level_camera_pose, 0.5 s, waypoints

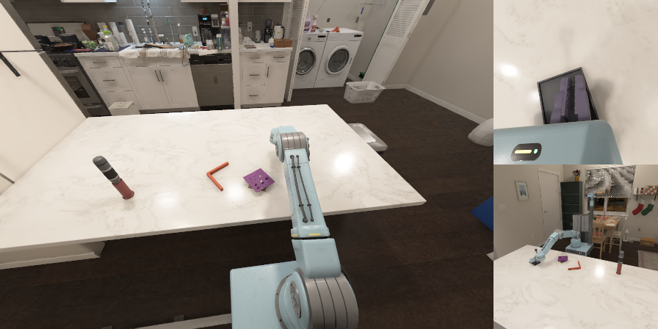R 322 619 692, 81 54 -23, -27 0 -96, 8. Base. Camera 1398, 0 70 71, 100 0 0
R581655423581554477473500404008 B500500500

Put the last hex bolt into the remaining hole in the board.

R568644415568569476466500406000
